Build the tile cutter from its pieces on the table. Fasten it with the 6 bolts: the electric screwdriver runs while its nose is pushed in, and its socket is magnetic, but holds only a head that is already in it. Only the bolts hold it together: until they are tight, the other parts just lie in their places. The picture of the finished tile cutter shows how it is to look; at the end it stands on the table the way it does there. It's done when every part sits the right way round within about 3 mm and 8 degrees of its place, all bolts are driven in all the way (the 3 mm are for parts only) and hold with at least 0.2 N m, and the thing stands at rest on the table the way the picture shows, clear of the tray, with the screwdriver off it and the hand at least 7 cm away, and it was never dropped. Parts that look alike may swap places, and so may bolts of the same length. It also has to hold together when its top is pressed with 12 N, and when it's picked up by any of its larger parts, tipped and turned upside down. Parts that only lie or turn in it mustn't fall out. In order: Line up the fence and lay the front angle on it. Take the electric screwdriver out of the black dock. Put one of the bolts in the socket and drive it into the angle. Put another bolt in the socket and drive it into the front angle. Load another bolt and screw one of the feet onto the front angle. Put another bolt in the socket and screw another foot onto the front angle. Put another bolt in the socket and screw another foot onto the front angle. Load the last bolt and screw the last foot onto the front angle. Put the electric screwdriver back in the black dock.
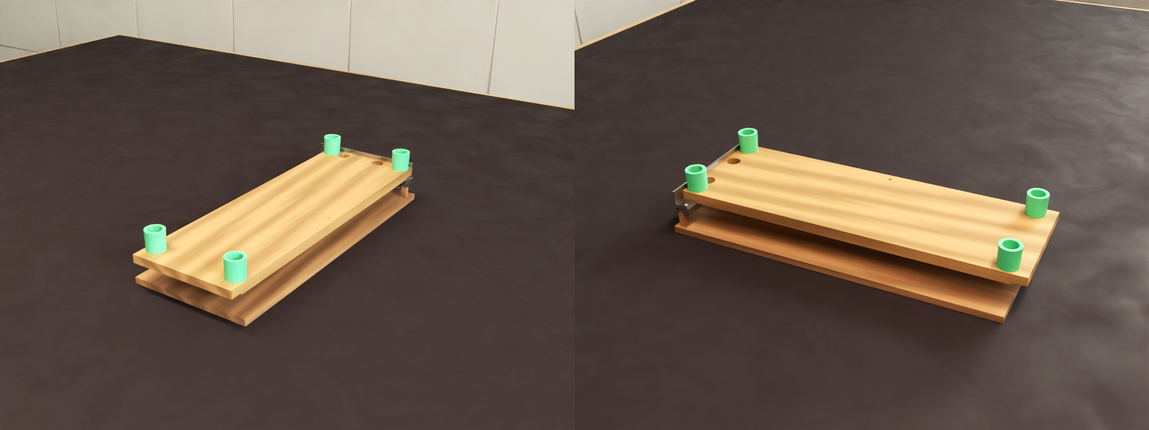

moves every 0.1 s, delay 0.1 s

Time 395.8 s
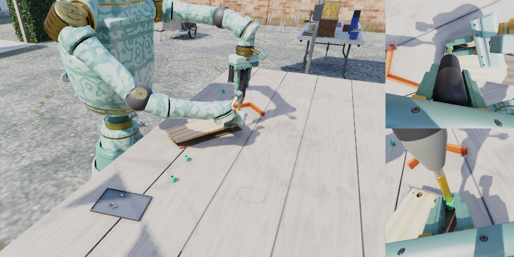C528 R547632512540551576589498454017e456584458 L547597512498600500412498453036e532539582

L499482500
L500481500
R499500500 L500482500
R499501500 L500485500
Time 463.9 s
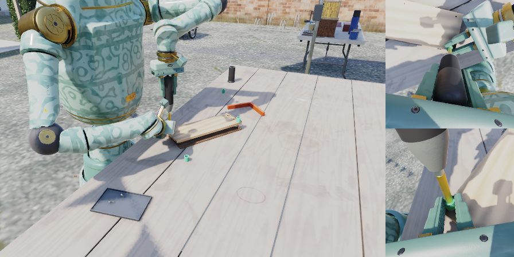C528 R477632494524548584597497474017e400596413 L476597494498600501412498453036e521521547

hold
hold
L499503500
hold
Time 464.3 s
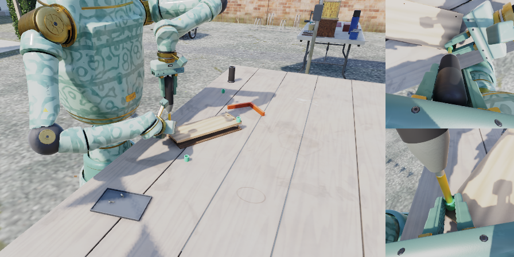C528 R477632494524548584596497474017e400596413 L476597494498600501412498453036e521521547

hold
L500503501
hold
hold
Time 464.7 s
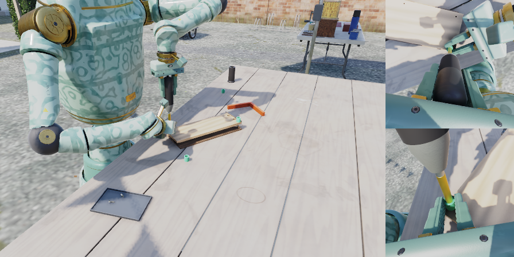C528 R477632494524548584596497474017e400596413 L476598494498600501412498453036e521521546

hold
hold
L499503501
hold
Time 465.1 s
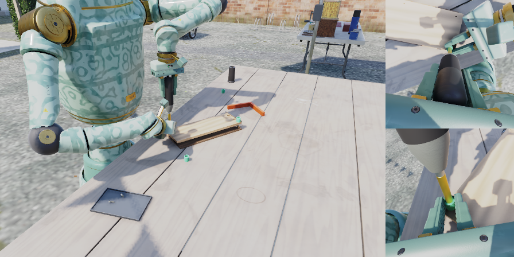C528 R477632494524548584596497474017e400596413 L476598494498600501412498453036e521521546

hold
L500503501
hold
hold
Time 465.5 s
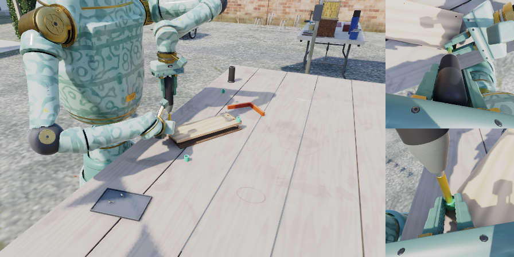C528 R477632494524548584596497474017e400596413 L476598494498600501412498453036e521521546

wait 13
L500500501
R500500500 L500497501
L499494501
L499490501
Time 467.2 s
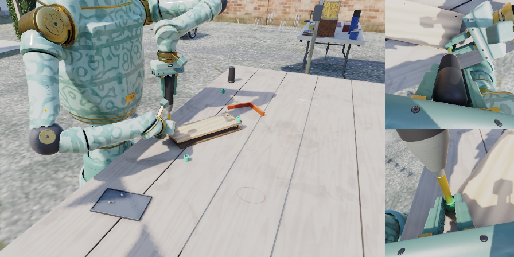C528 R477632494524548584596498474017e400596413 L476597494497600501412498453036e521521547

L500485501
L500483500
L499482500
L499483500
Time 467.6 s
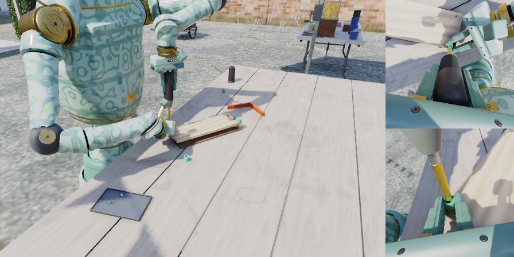C528 R477632494524548584596498474017e400596413 L476592494497600501412498453036e520517548

R500501500 L500487500
L500492500
hold
L500498500
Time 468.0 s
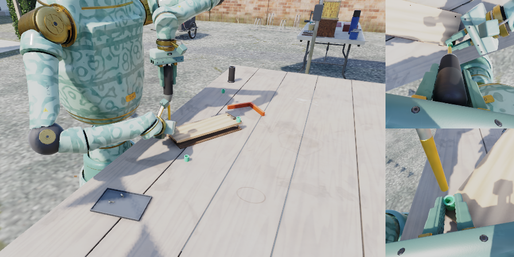C528 R477632494524548584596498474017e400596413 L476587494498600501412498453036e520513548

hold
hold
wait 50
R500501500500500499517
hold
